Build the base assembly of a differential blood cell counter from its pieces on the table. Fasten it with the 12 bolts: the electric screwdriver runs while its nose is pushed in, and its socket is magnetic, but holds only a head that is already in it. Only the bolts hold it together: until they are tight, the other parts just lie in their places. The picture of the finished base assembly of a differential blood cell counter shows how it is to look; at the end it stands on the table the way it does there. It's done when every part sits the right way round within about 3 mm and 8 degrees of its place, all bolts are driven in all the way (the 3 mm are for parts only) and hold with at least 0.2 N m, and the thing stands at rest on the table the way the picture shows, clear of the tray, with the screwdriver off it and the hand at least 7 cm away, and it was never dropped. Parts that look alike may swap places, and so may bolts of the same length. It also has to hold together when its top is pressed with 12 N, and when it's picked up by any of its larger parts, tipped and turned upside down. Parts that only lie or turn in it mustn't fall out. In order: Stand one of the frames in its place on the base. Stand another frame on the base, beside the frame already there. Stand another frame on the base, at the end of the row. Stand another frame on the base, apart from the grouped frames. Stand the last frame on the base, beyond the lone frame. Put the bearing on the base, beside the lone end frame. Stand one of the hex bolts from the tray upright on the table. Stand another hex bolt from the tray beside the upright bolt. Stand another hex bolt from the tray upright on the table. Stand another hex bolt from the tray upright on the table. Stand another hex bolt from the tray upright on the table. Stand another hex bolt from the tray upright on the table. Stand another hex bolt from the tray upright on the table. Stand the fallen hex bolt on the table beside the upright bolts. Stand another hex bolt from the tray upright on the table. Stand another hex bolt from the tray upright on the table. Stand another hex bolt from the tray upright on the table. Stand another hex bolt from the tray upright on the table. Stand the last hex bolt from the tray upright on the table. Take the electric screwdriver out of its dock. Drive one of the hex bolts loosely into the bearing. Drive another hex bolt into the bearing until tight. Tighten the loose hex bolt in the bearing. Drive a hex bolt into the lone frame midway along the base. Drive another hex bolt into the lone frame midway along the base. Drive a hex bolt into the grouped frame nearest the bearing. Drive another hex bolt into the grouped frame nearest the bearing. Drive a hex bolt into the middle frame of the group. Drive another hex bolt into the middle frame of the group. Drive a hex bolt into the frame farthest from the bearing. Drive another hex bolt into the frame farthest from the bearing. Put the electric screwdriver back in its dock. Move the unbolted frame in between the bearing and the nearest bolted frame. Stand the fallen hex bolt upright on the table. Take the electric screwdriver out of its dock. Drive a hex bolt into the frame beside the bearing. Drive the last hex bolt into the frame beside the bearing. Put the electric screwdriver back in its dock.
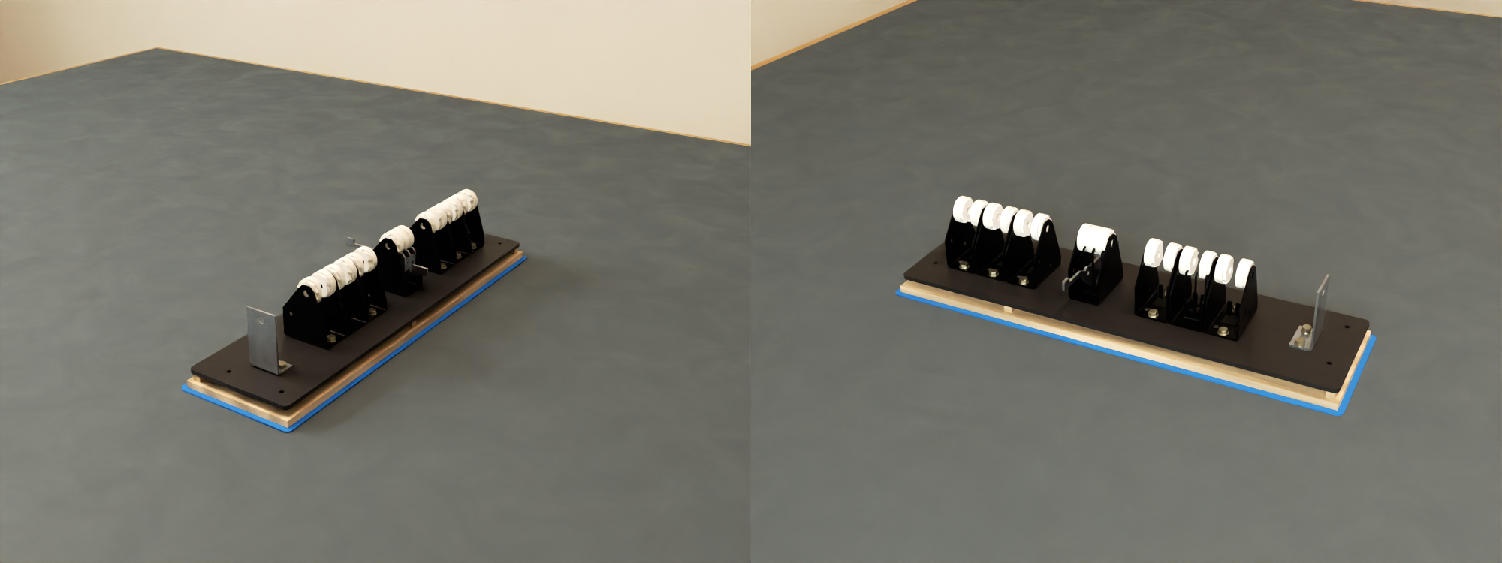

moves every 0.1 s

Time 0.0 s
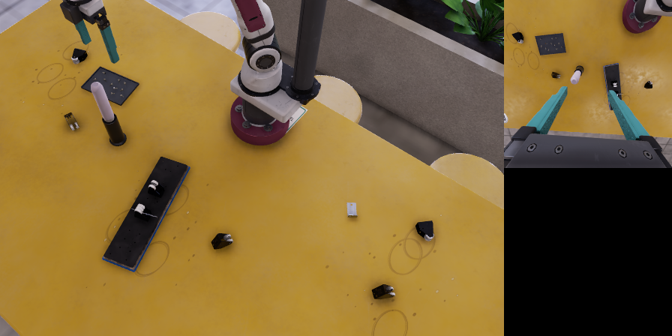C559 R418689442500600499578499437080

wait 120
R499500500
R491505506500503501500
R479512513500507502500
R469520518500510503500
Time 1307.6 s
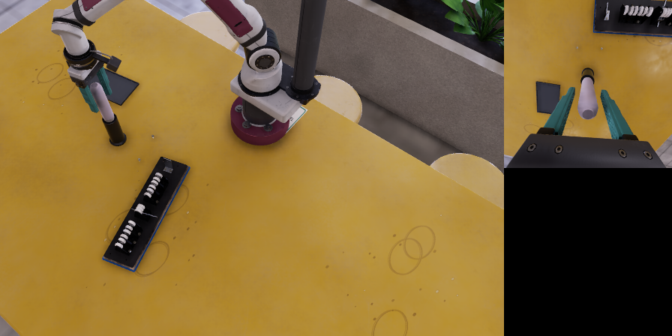C559 R406738444500600501460501408050

R499534499
R499523499
R500514500
R501507501
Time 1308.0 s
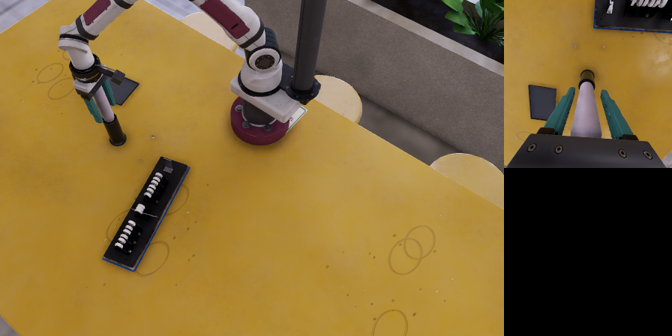C559 R405746444500600501460501408050

R501504501
hold
R500502500
R500502500500500500460
R500502500500500500460
R500502500500500500460
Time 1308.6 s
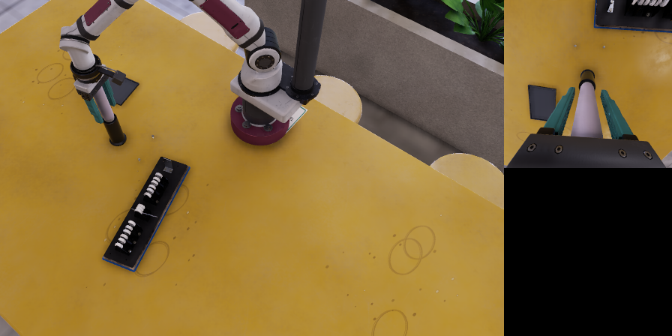C559 R405747444500600501460501408045

R500502500499500500460
R500502499499500500468
R500502498
hold
hold
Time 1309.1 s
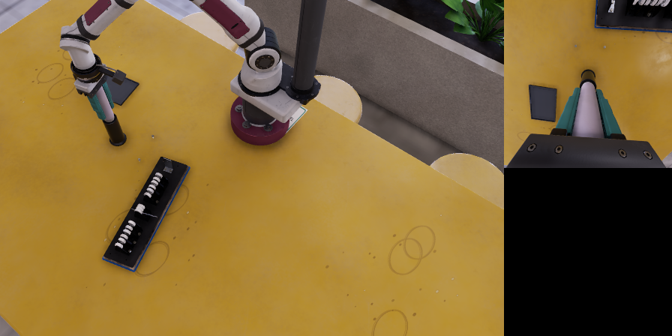C559 R406747445500600501460501408029

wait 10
R499498498
R499493499
R499483499
R499473501
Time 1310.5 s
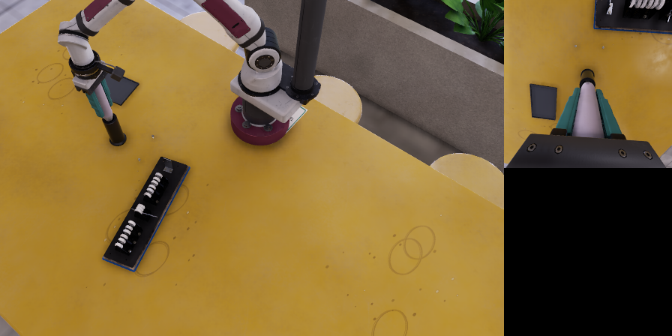C559 R405743445500600500460500408029

R500464502
R501457502
R501453501
R501452501501499499500
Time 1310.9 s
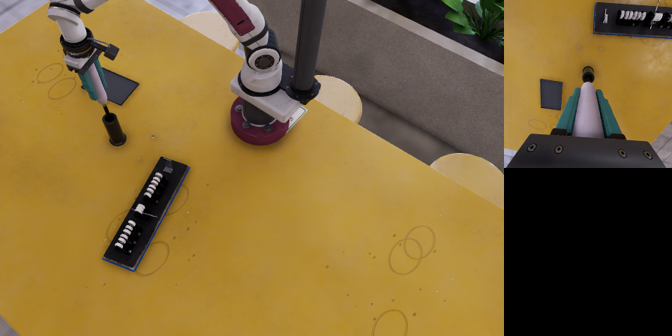C559 R406725445499600500460500408029

R503455493501495499500
R507462483500490500500
R513480475500485500500
R517502470500481499500
